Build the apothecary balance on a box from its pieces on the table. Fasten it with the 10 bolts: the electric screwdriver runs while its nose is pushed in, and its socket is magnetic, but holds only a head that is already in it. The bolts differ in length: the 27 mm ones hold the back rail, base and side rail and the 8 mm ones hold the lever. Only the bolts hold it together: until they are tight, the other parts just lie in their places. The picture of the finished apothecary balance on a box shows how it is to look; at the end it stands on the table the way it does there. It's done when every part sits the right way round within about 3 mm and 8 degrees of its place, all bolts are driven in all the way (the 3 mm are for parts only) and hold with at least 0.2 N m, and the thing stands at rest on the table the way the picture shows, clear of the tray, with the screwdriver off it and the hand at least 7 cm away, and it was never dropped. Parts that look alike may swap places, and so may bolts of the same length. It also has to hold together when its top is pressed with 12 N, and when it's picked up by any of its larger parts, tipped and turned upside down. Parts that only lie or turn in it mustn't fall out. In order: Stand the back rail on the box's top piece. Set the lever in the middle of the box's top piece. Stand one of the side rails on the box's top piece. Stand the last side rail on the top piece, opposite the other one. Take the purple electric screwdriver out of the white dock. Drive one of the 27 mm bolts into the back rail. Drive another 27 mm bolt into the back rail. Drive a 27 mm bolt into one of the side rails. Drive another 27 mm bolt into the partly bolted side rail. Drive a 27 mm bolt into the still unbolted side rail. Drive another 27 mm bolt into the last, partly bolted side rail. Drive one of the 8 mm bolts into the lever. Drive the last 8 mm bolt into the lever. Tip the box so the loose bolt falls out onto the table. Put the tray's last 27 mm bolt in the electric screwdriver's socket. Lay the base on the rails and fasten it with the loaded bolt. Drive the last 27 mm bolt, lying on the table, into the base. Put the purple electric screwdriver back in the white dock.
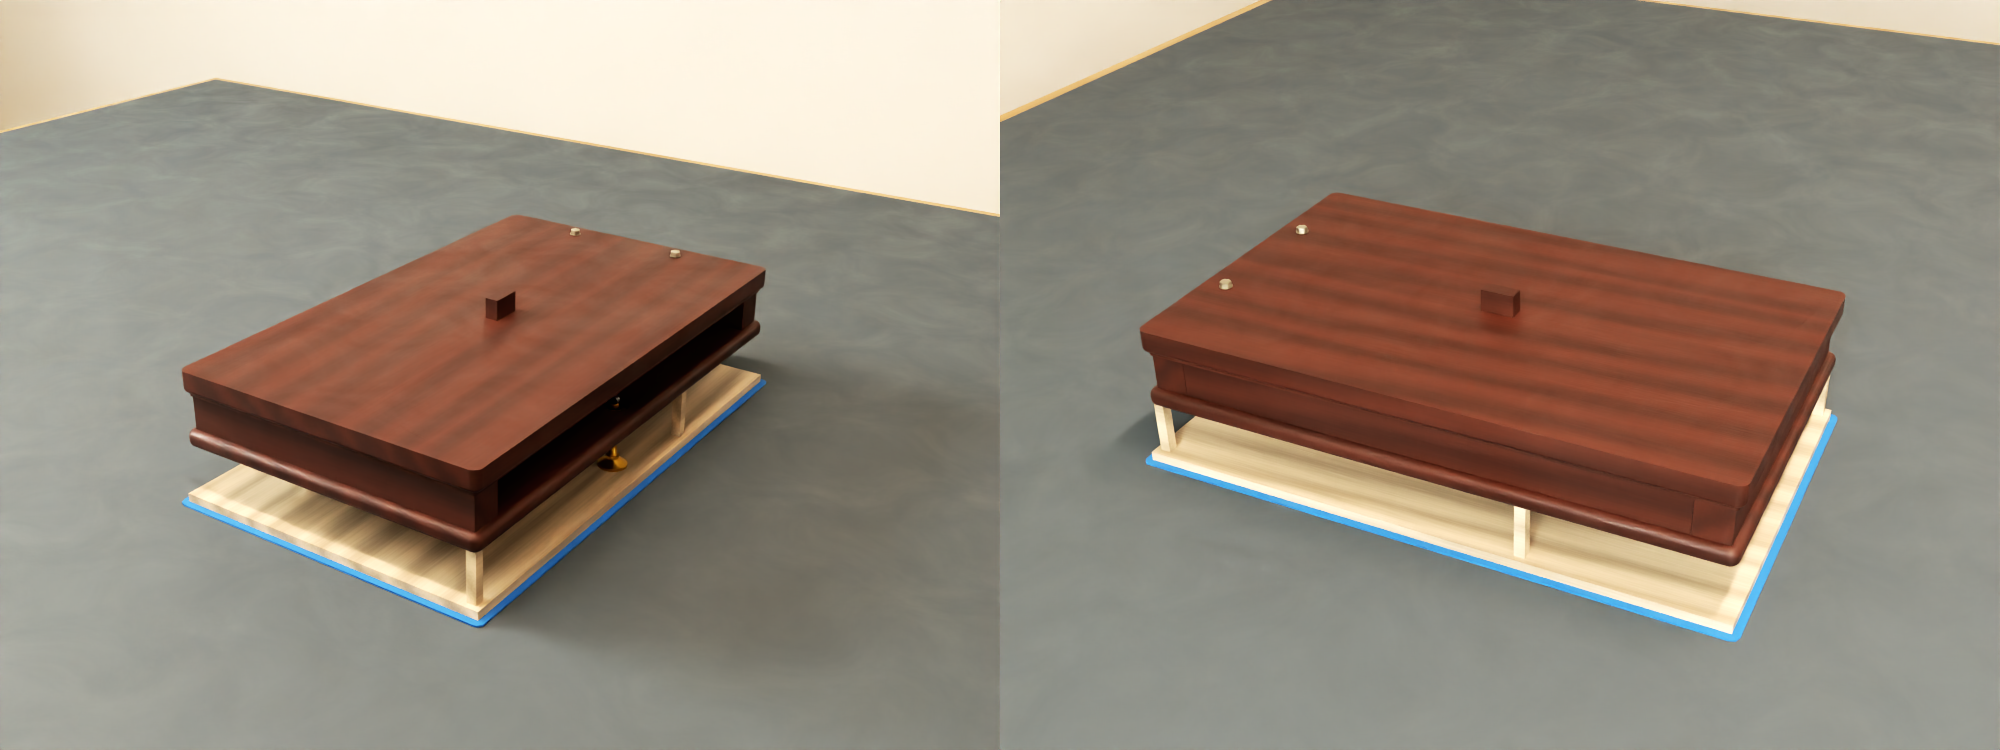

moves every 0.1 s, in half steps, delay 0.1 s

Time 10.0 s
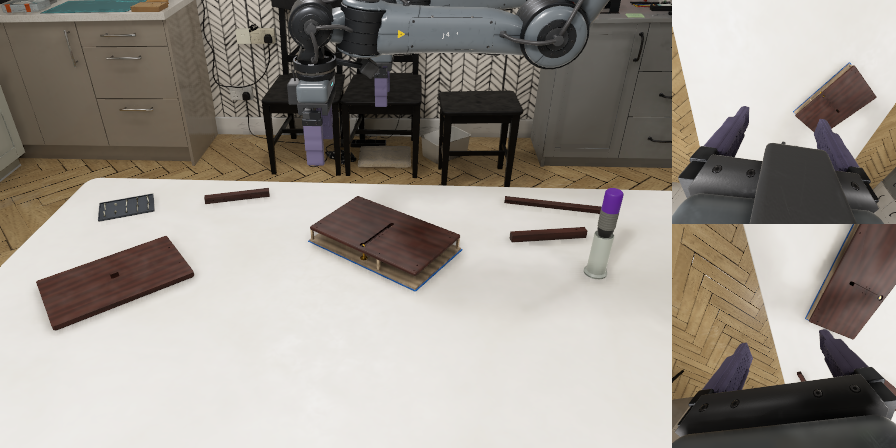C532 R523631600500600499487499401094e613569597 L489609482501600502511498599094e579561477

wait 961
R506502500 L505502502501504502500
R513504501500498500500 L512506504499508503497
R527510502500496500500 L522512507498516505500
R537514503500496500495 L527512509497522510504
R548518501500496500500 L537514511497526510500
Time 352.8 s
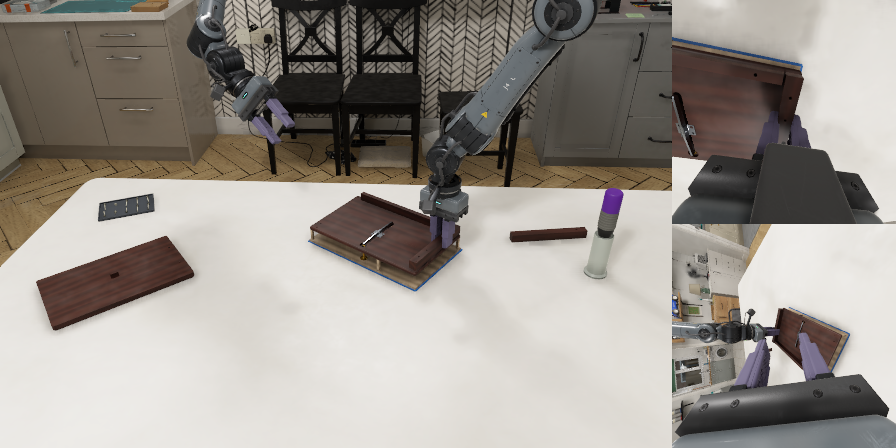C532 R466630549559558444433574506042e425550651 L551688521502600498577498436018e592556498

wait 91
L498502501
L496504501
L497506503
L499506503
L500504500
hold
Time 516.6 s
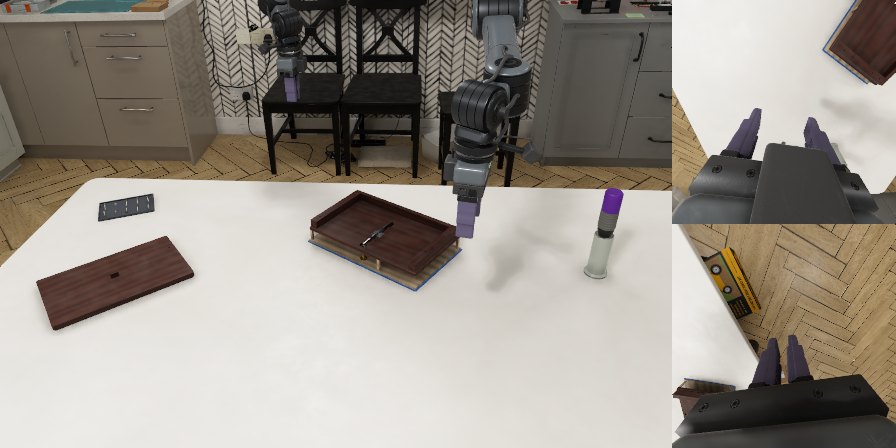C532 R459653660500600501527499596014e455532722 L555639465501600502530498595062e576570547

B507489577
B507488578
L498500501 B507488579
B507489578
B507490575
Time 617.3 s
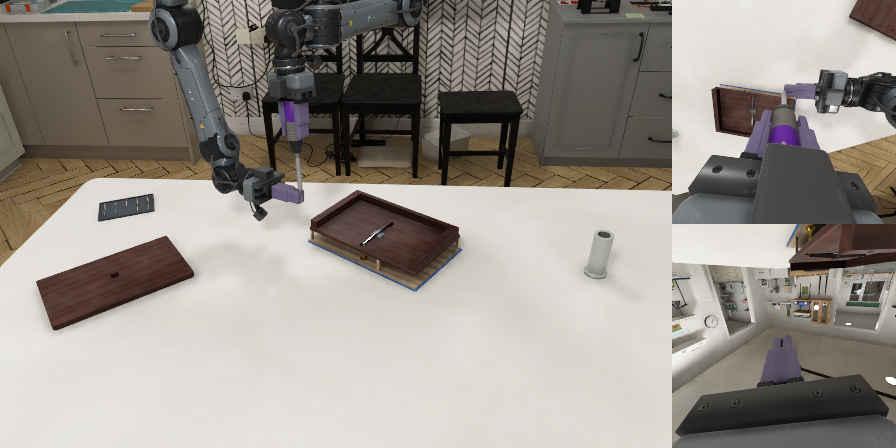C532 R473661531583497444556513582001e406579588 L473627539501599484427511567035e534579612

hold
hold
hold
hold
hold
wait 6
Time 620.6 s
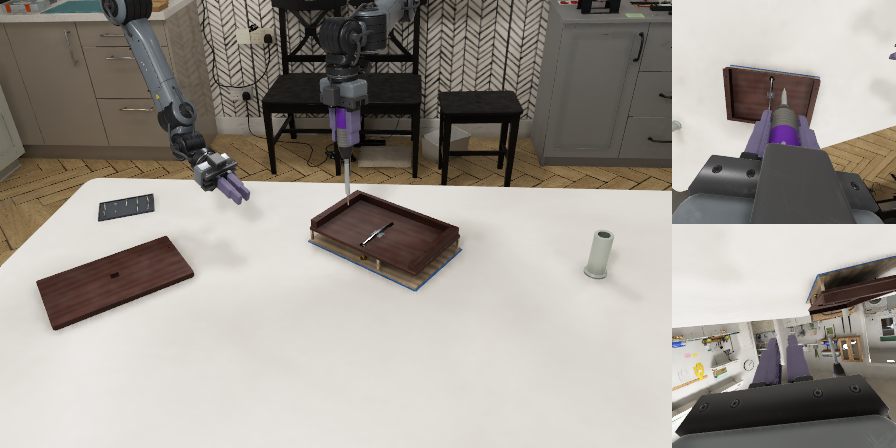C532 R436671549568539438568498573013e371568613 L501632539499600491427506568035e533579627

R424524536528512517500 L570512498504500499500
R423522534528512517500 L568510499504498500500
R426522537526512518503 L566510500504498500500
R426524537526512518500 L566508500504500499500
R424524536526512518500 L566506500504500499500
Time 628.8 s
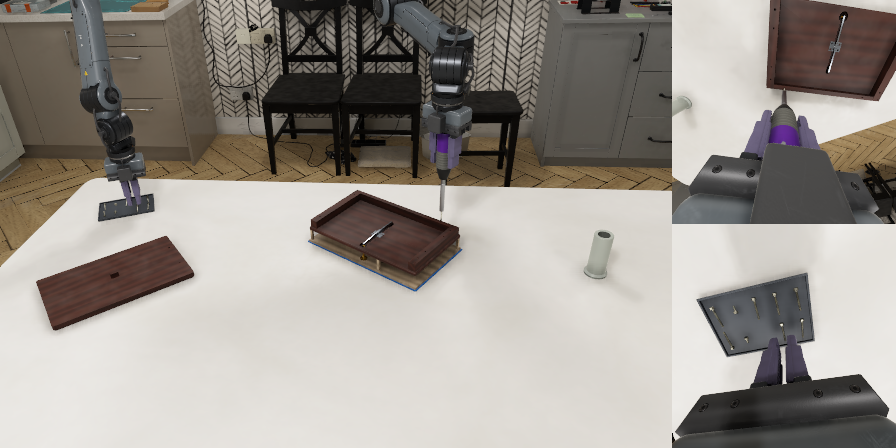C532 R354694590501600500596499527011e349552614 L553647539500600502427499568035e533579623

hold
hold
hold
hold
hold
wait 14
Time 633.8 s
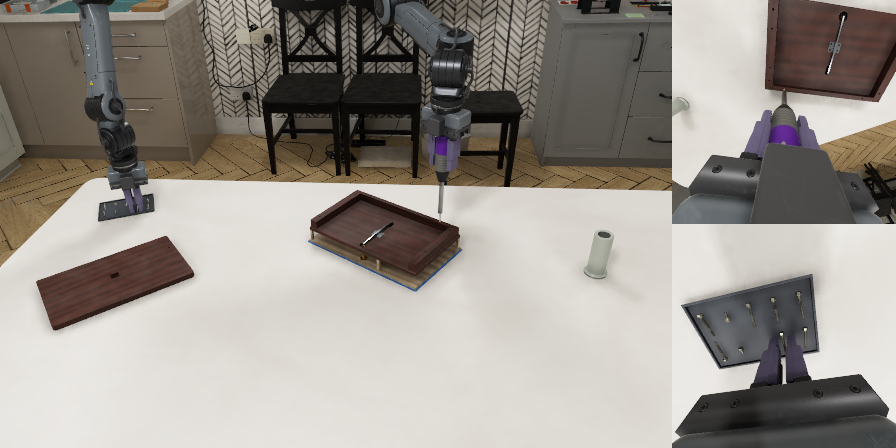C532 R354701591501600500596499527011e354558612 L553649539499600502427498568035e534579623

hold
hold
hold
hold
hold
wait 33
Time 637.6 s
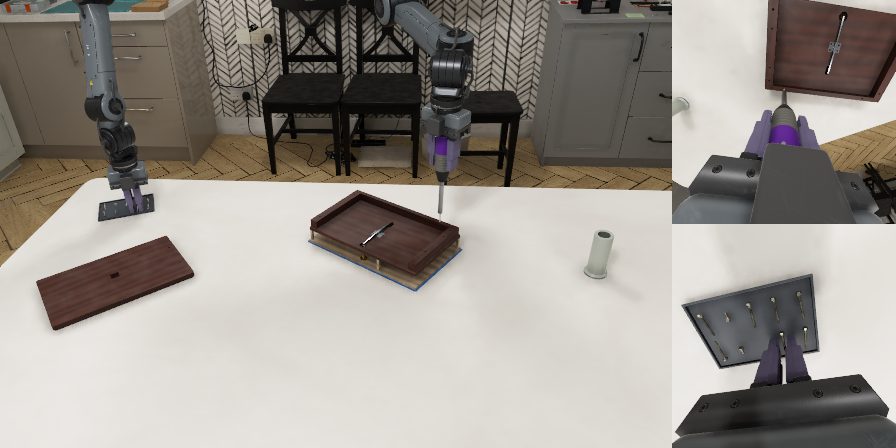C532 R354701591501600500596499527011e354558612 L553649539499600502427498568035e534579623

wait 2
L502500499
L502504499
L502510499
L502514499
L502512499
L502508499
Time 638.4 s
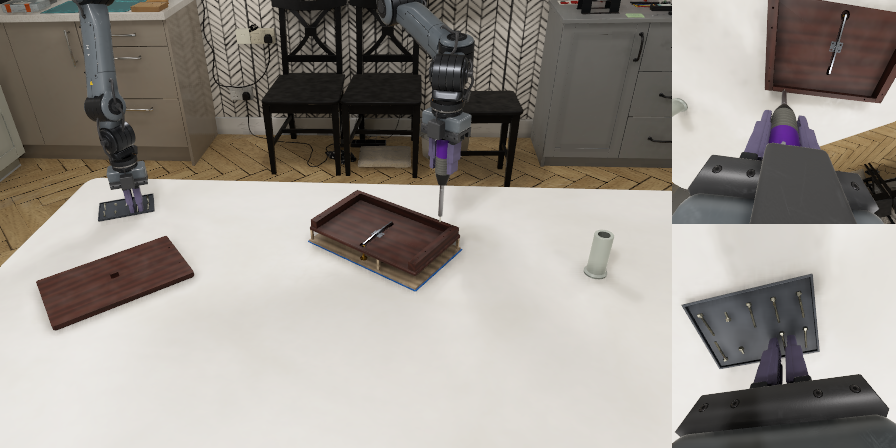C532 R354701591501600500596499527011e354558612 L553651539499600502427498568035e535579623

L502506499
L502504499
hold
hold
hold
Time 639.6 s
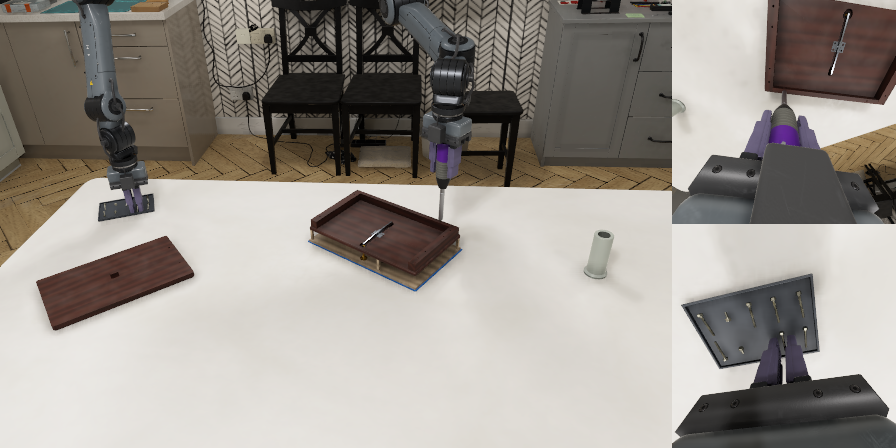C532 R354701591501600500596499527011e354558612 L553653539499600502427498568035e536579622

hold
hold
hold
hold
hold
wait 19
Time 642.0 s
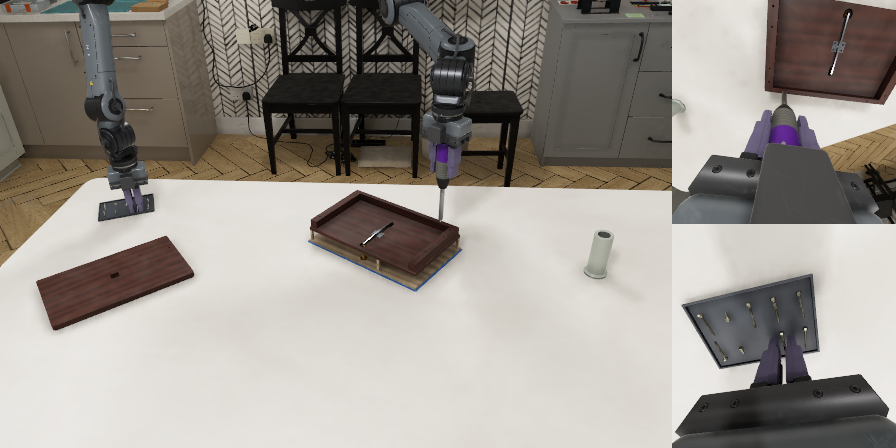C532 R354701591501600500596499527011e354558612 L553653539499600502427498568035e536579622

hold
hold
hold
hold
hold
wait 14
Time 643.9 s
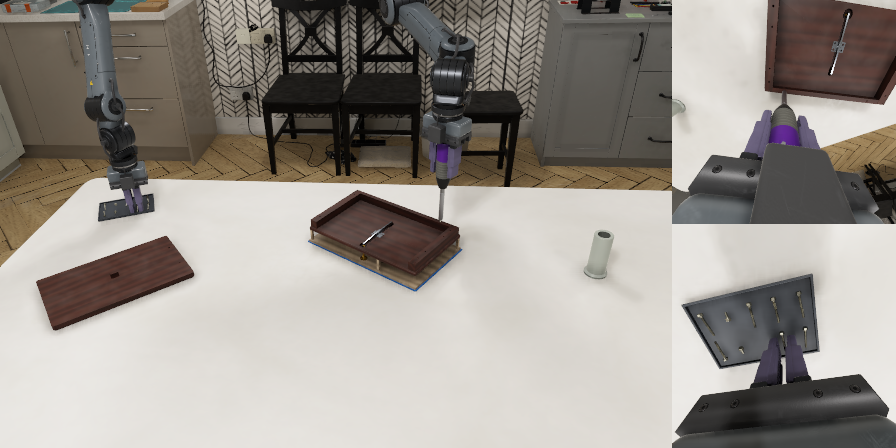C532 R354701591501600500596499527011e354558612 L553653539499600502427498568035e536579622

hold
hold
hold
hold
hold
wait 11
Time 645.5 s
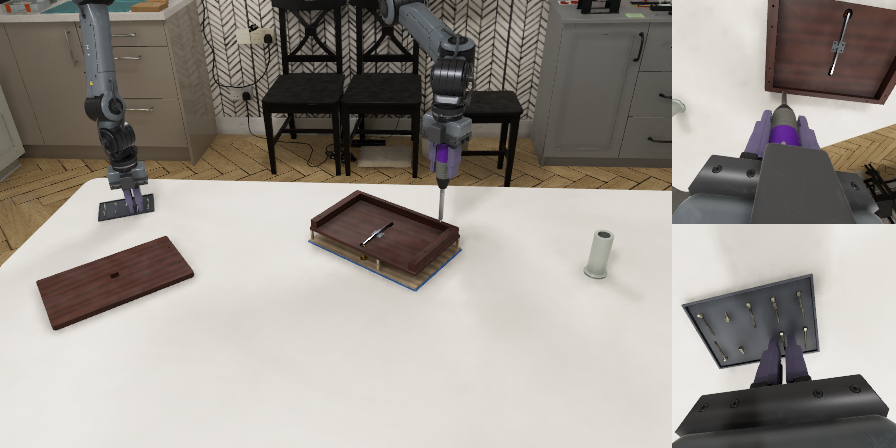C532 R354701591501600500596499527011e354558612 L553653539499600502427498568035e536579622

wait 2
L500500500
L500504500
L500508500
L500510500
hold
L501506502
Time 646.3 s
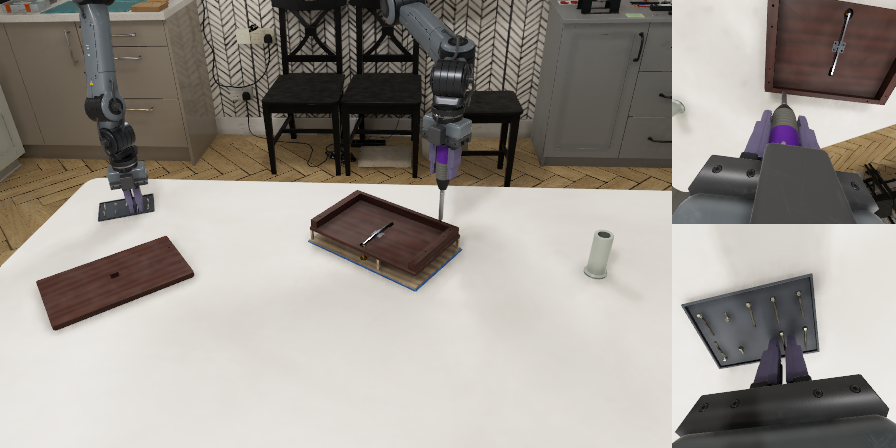C532 R354701591501600500596499527011e355558612 L553654539499600502427497568035e537579622

L501506502499500498500
hold
hold
L501506502e517500500
L501508502
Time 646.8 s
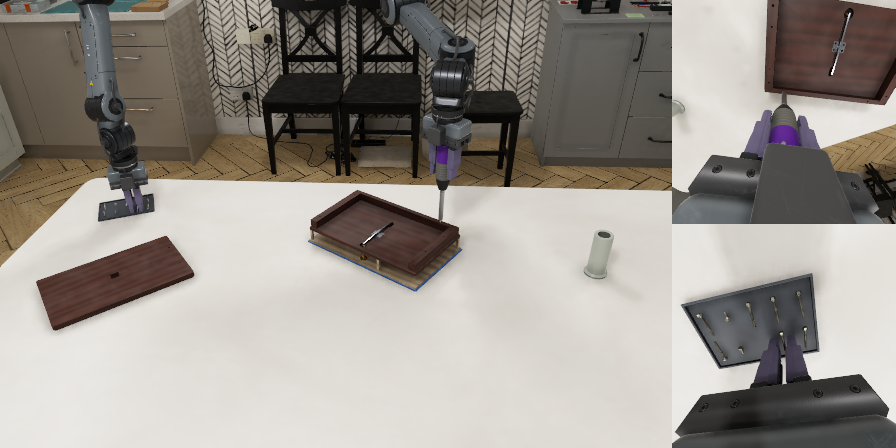C532 R354701591501600500596499527011e355558612 L553654539499600502427498569035e537579622

L501510502
hold
R500500500500500500488 L501508502
hold
L501510502
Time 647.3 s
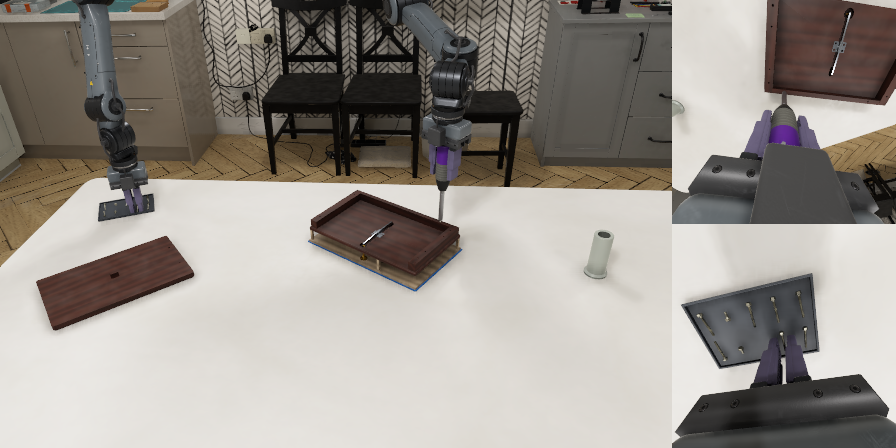C532 R354701591501600500596499527011e354558612 L553654539499600502427497569035e539579621

hold
hold
hold
hold
hold
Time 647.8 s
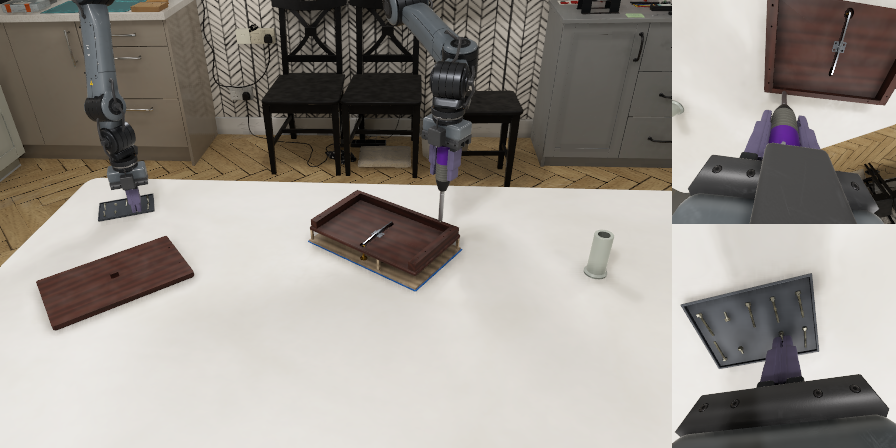C532 R354701591501600500596499527001e354558612 L553654539499600503427497569035e539579621

L501510502
hold
hold
hold
hold
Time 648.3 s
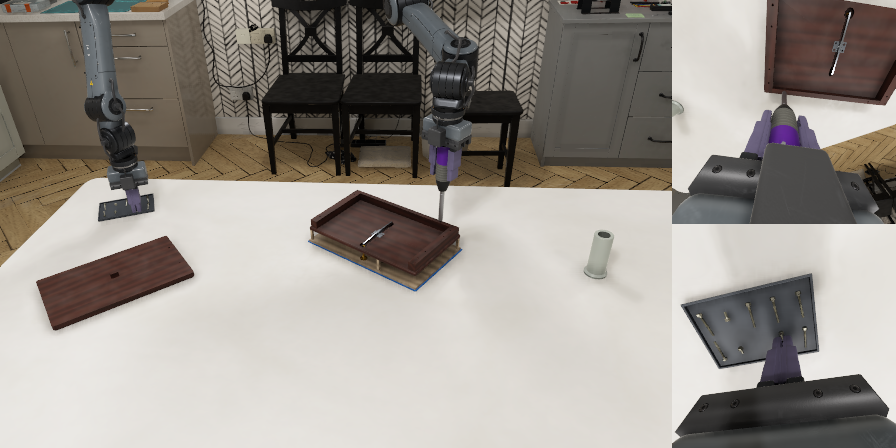C532 R354701591501600500596499527001e354558612 L553655539499600503427497569035e539579621

hold
L501510502
hold
hold
hold
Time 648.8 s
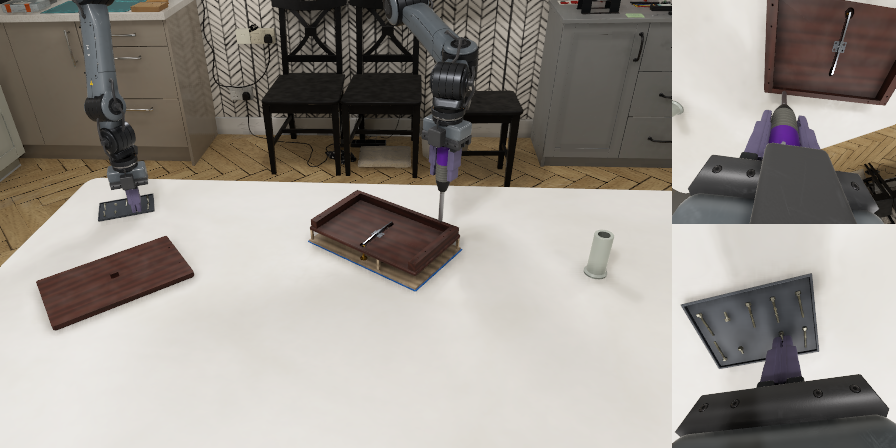C532 R354701591501600500596499527001e354558612 L553655539499600503427497569035e539579621

hold
hold
hold
L501510502
R500496500
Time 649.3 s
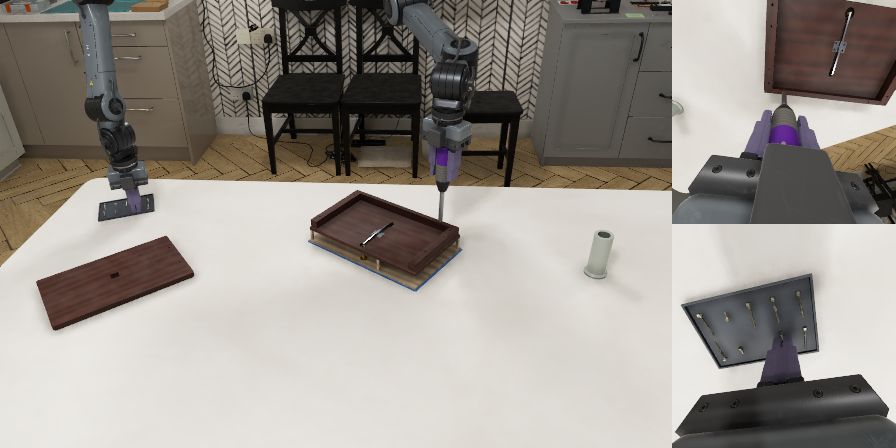C532 R354701591501600500596499527001e354558612 L553655539499600503427497569035e539579621

R500490500
R504482499
R509476496501504497500
R523472493504508494500
R538472487507512491500
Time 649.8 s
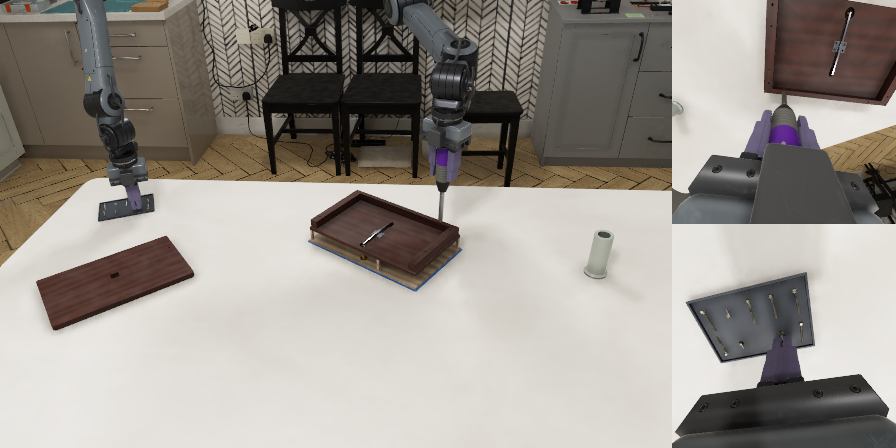C532 R355697590501600501597499525001e351555613 L553655539499600503427497569035e539579621

R551476478509516486500
R566480470512522482500 L501510502
R574480465514524482500
R576482464514524480500
R572482465514524480500
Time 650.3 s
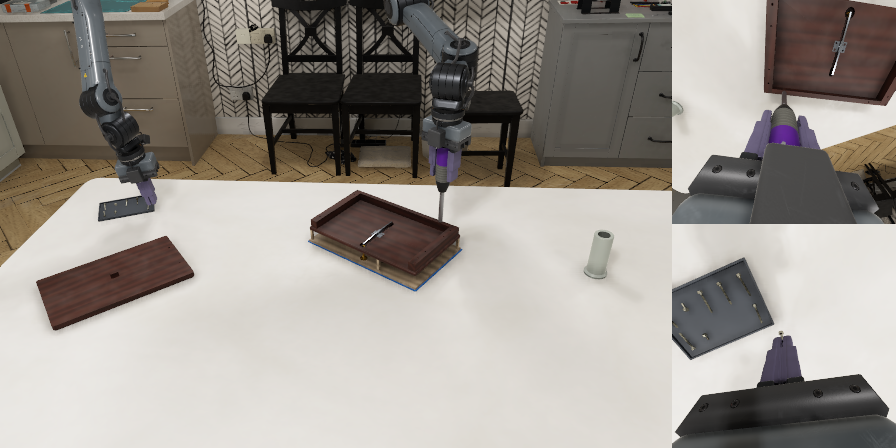C532 R370691584515598509598484507001e351554612 L553655539499600503427497569035e539579621

R575482467514524482500
R578482468514524482500
R576484468514524480500
R576484468514524480500
R577482466514524480500 L501510502
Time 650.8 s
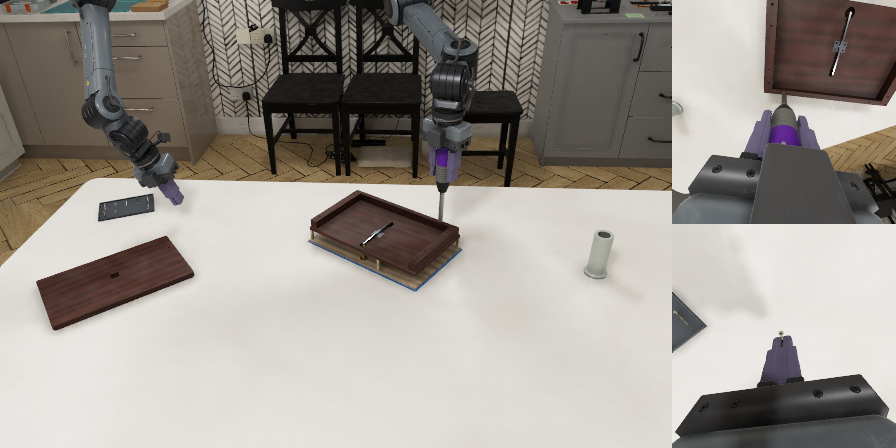C532 R392686575536592515592467482001e357561607 L553655539499600503427497569035e539579621

R576482464514524480500
R574482465514524482500
R572482464514524482500
R570480464514524480500
R572478464514524480500
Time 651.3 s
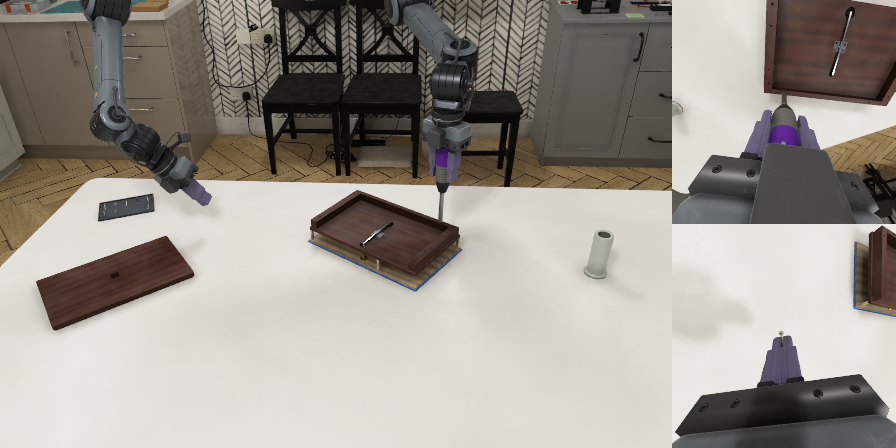C532 R413681565556581516578455456001e366568601 L553656539499600503427497569035e539579621

R574480463514524482500 L501510502
R575482462514524482500
R575482462514526480500
R573482461512526480500
R572480459512524482500
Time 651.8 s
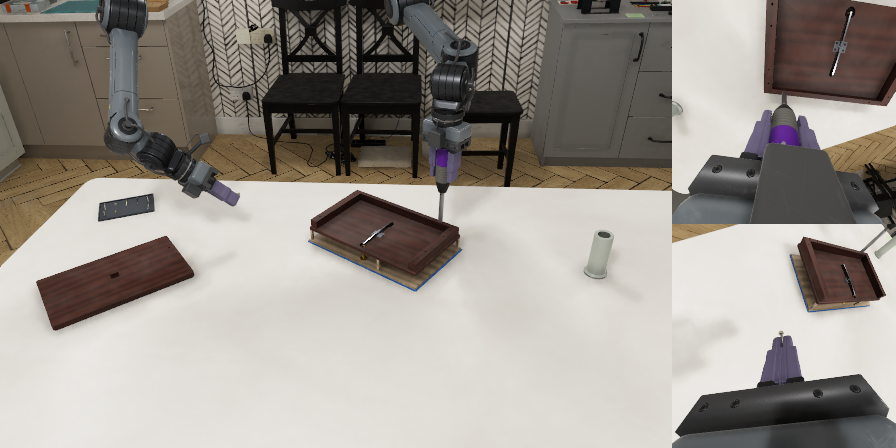C532 R433676554573567510555450433001e376573595 L553656539499600503427497569035e539579621

R569480458514524482500
R570480460514524482500 L503510501
R565480464512522482500
R557482469511520483500
R544486474508516486500
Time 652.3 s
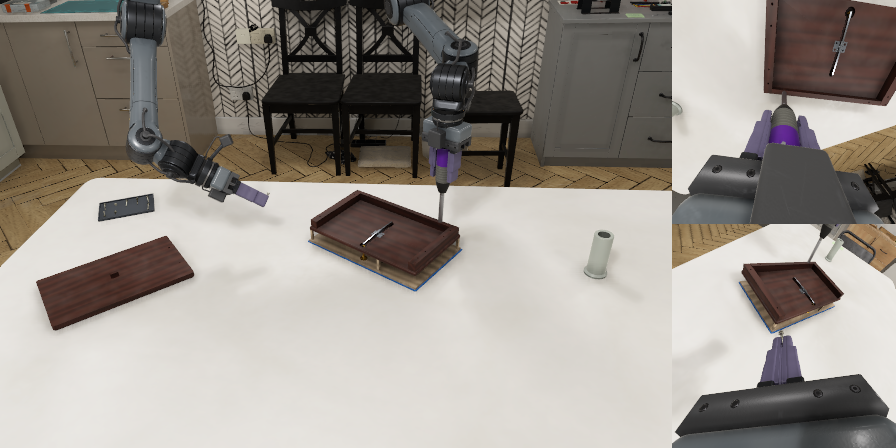C532 R453670543585552500529452417001e388577590 L553656539498600503427497569035e539579621

R532492483505512492500 L501510502
R519496488503508497500
hold
hold
hold
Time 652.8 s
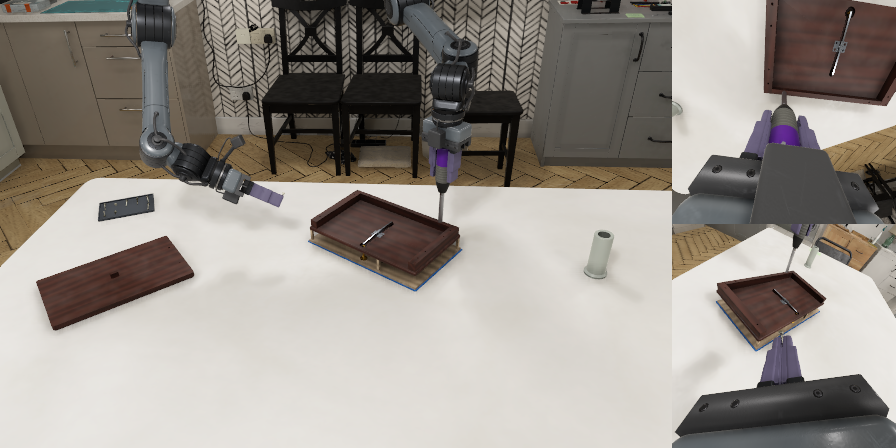C532 R461668539588546493517454413001e393578589 L553656539498600503427497569035e539579621

hold
hold
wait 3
R500500500502500499500
hold
hold
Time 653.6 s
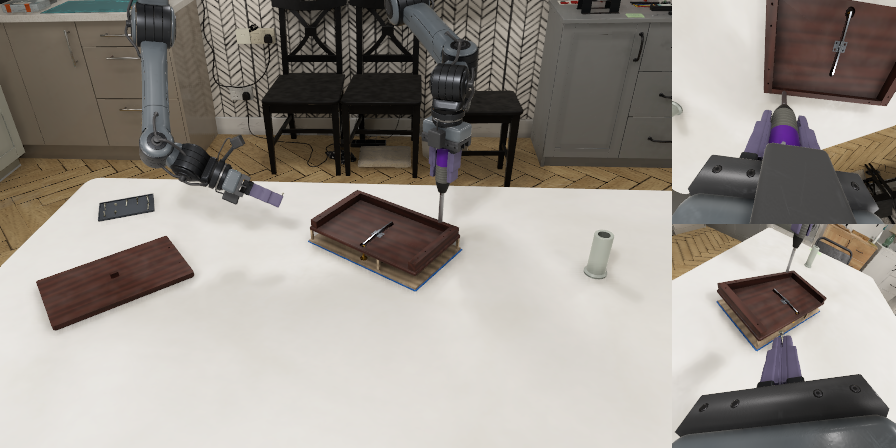C532 R461668539589546493517455413001e393578588 L553656539498600503427497569035e539579621

hold
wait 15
L500506500
L500500500
L499488498
L498480494
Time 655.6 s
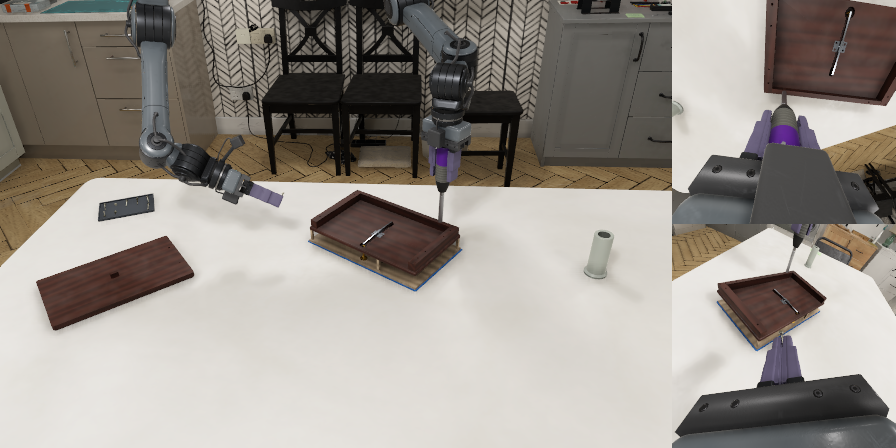C532 R461668539589546493517455413001e393578588 L553655539499600503427497569035e539579621

L495474493
L496470495
L497478499
L499486498
hold
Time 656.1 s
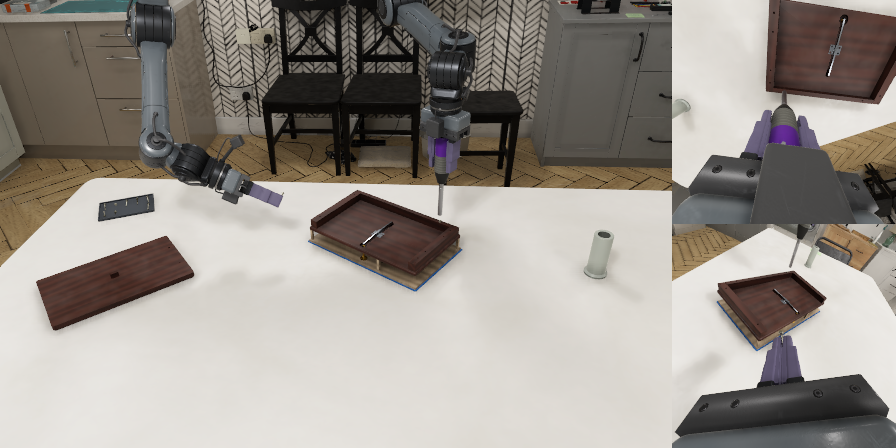C532 R461668539589546493517455413001e393578588 L552649538499600502427498568035e535579621

hold
hold
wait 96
L498496501
L494492502
L486488503499498503500
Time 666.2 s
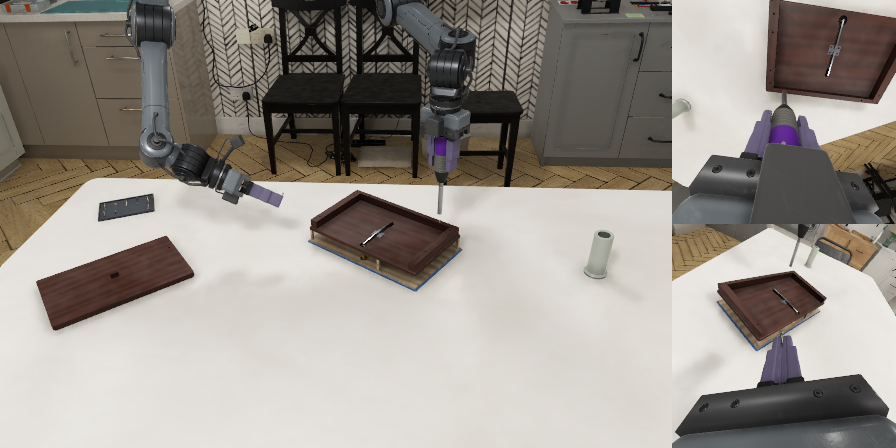C532 R461668539589546493517455413001e393578588 L552648538499600502427498568035e535579621

L469484508494496507500
L449480511490494508500
L431480521489492511500
L418478526486490514500
L409480527482490515500
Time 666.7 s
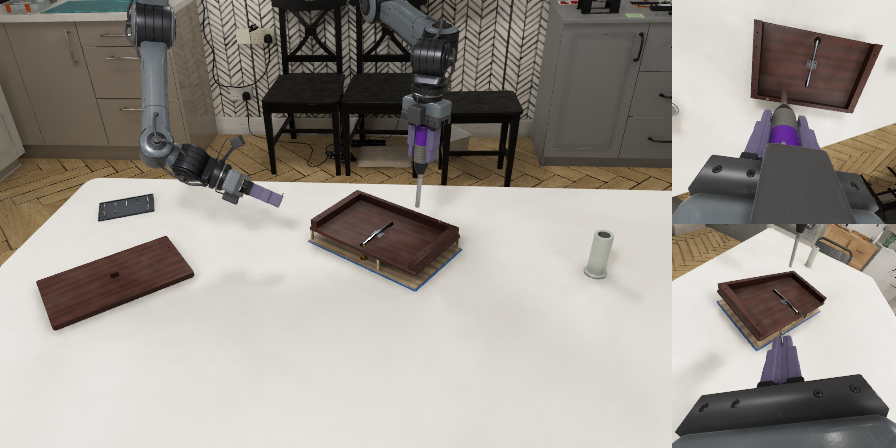C532 R461668539589546494517455413001e393578588 L539644542492599494424498565035e525579628

L408480527483490517500
L404480524483490517500
L401482521483488517500
L406484524484488515500
L409482525482490515500e519474570
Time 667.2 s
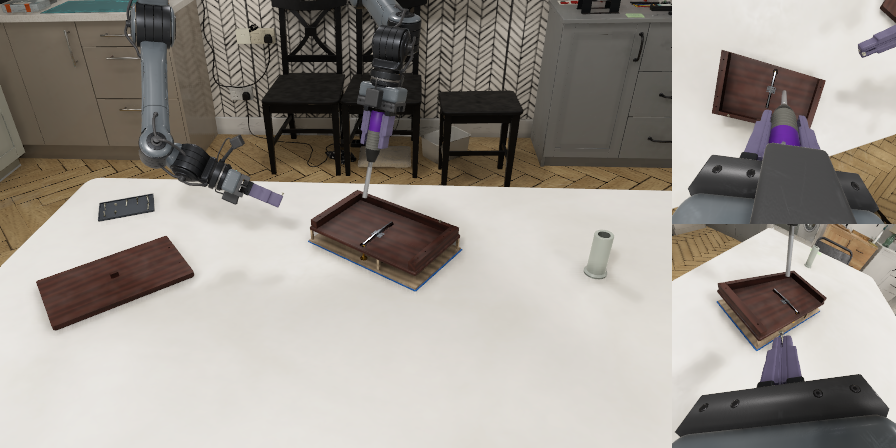C532 R461668539589546494517455413001e393578588 L512638549478595477418495556035e517574647

L407484525483490517500
L405486526483490517500
L409484527482490515500
L416484526484490515500e488472546
L426492518487492511500
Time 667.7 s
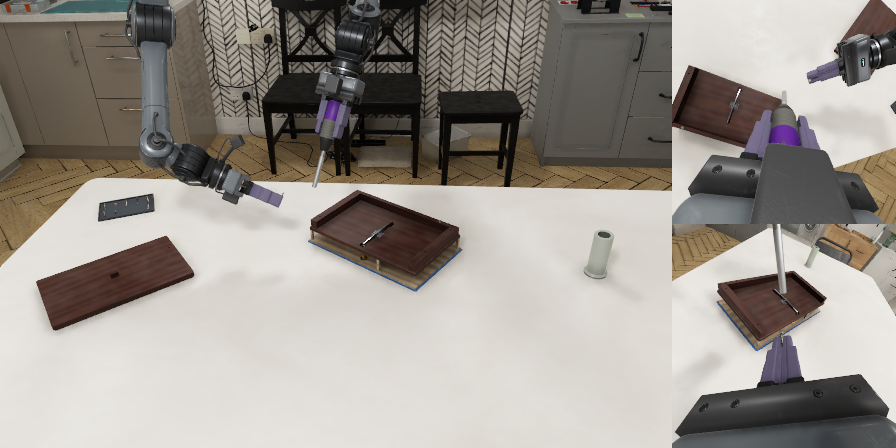C532 R461668539589546494517455413001e393578588 L487634556468586459413491549035e522567664

L439500509489494511500
L459506499494496507500
L476508494497498503500
L489506494
L497504497
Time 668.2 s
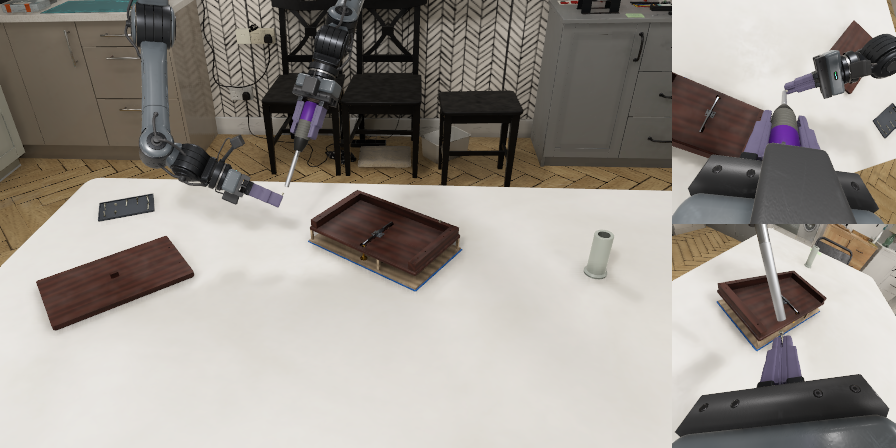C532 R461668539589546493517455413001e393578588 L475635557464580452412488546035e517565667

hold
hold
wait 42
L498500501
L494504502
L493508503
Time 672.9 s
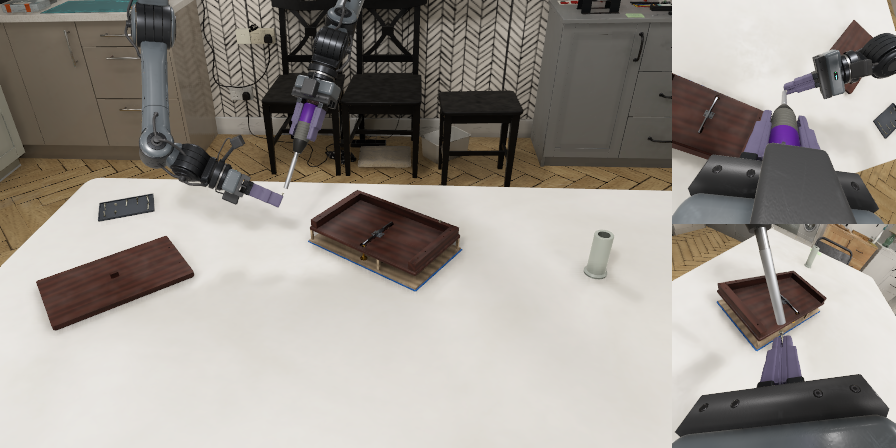C532 R461668539589546493517455413001e393578588 L474636557464580452412488546035e517565667

L496508500
L499504496
L499502496
L497502497
L497502499
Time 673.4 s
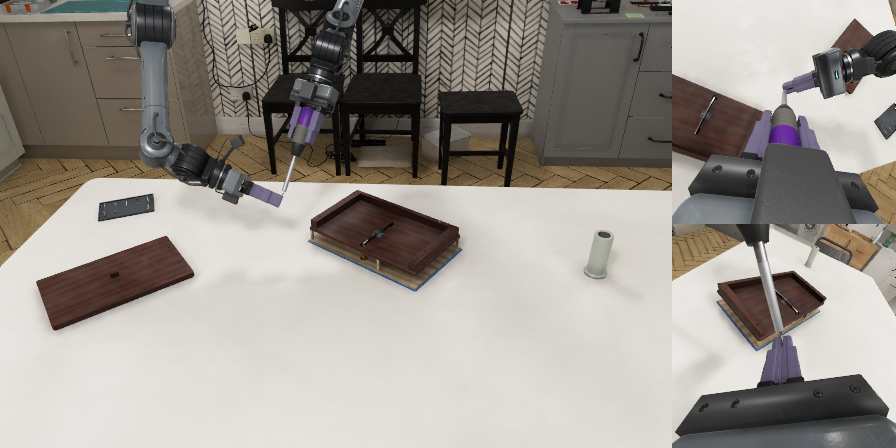C532 R461668539589546493517455413001e393578588 L473638556464580452412488546035e516565666

L497502499
L499500496
L498500494
hold
L500502496
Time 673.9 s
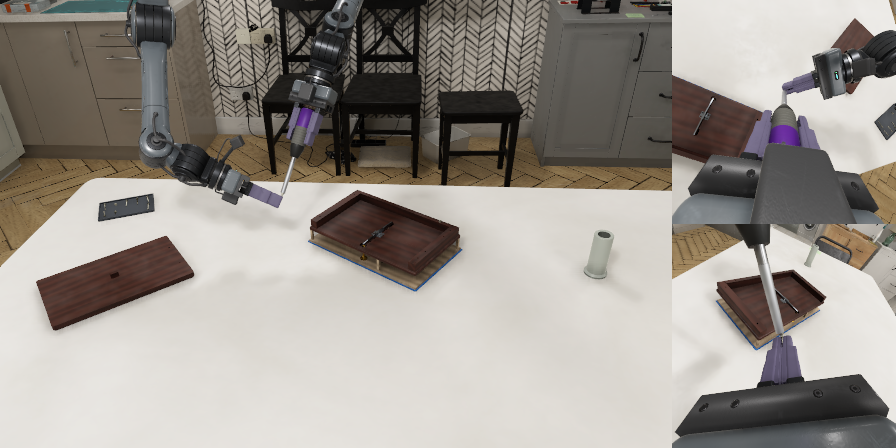C532 R461668538588546493517455413001e393578588 L473639556464581453412488546035e516566665

L499504498
L497504499
L496500500
hold
hold
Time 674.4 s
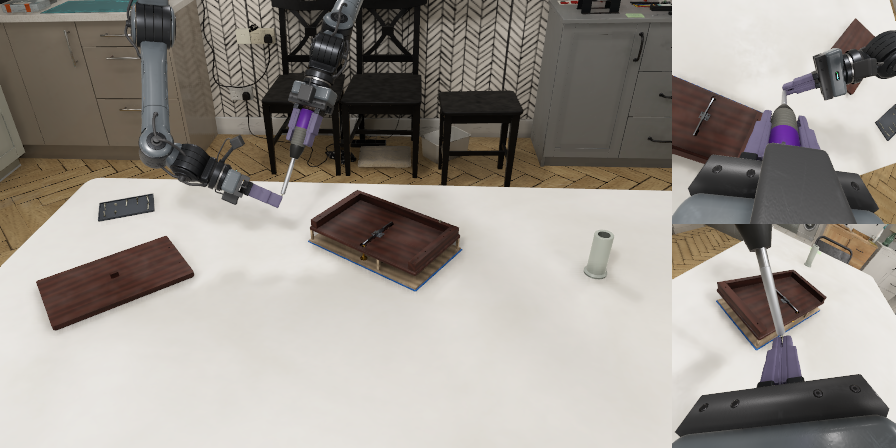C532 R461668539588546493517455413001e393578588 L472639556465581452412488546035e516566665

hold
hold
hold
hold
hold
hold
hold
hold
hold
hold
hold
hold
hold
hold
hold
hold
hold
hold
hold
hold
hold
hold
L497502499
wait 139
R503498503499498498514
R503498503499498498512
hold
hold
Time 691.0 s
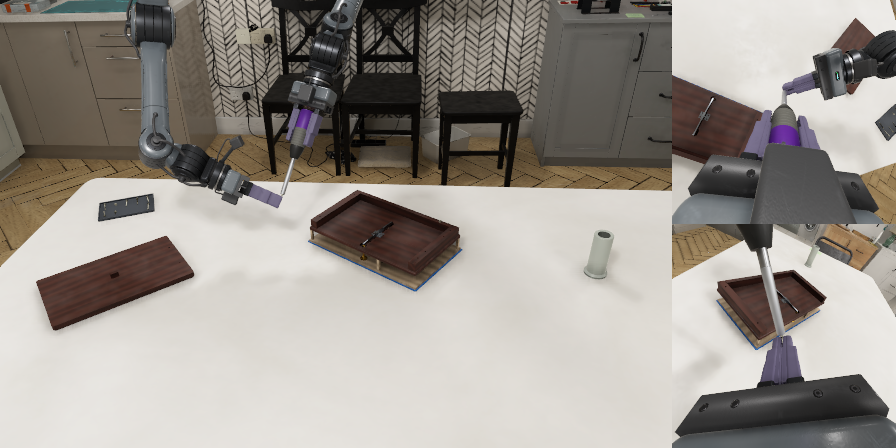C532 R461668539589546494517454413005e393578588 L472639556465581452412488546035e516566665

hold
hold
hold
R497498499
R496496500
R488494502 L503498501
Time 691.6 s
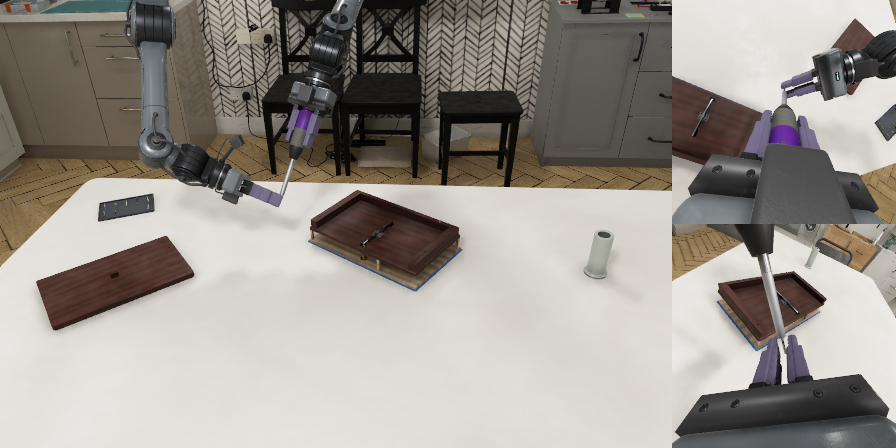C532 R461668539589546494517454413013e393578588 L472639555464580452412488546035e516566664

R478492504499500503500 L504498500
R463492510498496505500 L510498505503500497500
R450496520494490507500 L516500509507500495500
R439506530492484512500 L523500510509500495500
R434514539489478515500 L533500513512500491500
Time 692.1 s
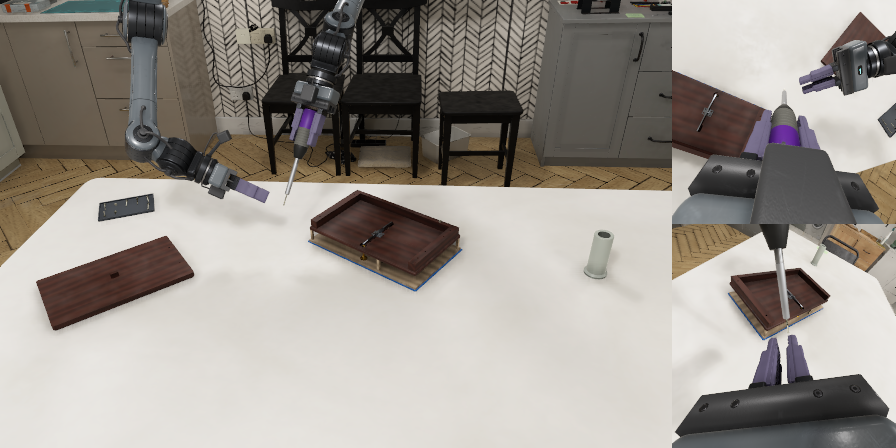C532 R451666542587550497524452415013e387577592 L475640557466583455412489545035e516566665

R431520542488476518500 L541500516513500490500
R425522544486476518500 L543500518515500490500
R425524549486474520500 L542502520515500490500
R425526551486474520500 L540502519515500490500e512502498
R425526549486474520500 L543502518515500490500
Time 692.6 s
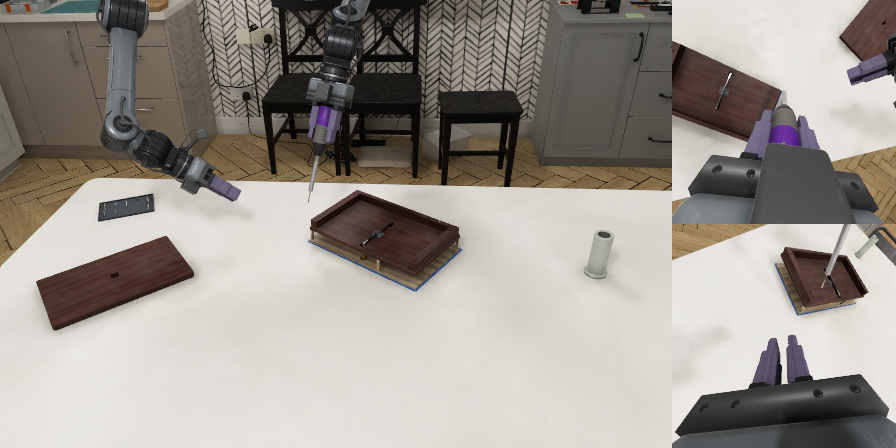C532 R431672555575565509552450431013e375573597 L486640562475591468411491544035e520566665

R424524547486474518500 L545504517516500487500
R426524546486474518500 L545504517516500487500
R428526547485474521500 L543500518515500490500
R426526548485474521500 L544500519515500490500
R425524549486474520503 L545500517515500490500
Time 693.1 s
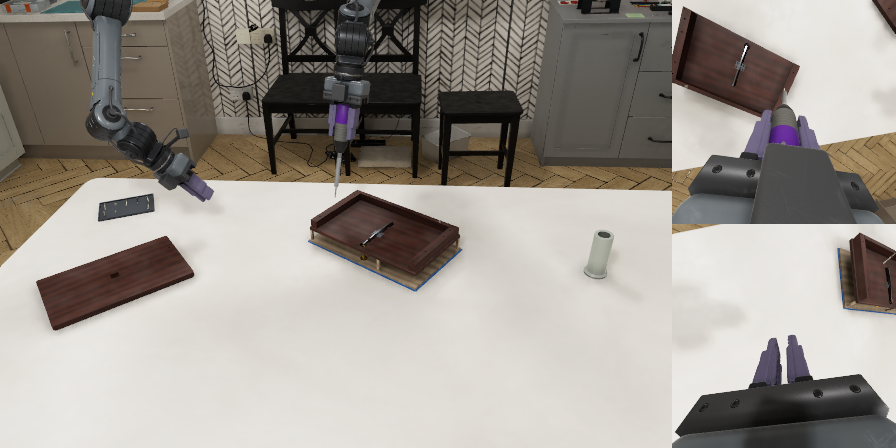C532 R410679568558580515576454454013e365567603 L498641567485597482410494543035e527568663

R423522545486474520500e463470521 L543500516515500490500
R421522546486474520500 L541500518515500488500
R425520544486474520495 L539500517515500488500
R428520541485474521500 L537502513513500490500
R427518539484476519500 L528508511510500494500
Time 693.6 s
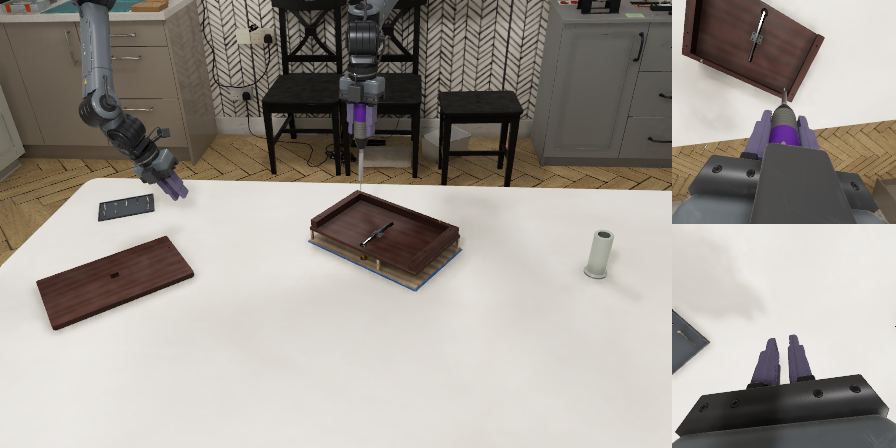C532 R389685581538591516592465481016e356560609 L510642571496600496409497542035e538570658

R425516544486476520505 L518512508507500495500
R427518543486474520500 L510516505506500498500
R425520538485474521500 L504516500
R422522537485474521500 L498512501
R423520539486474520500 L499508503
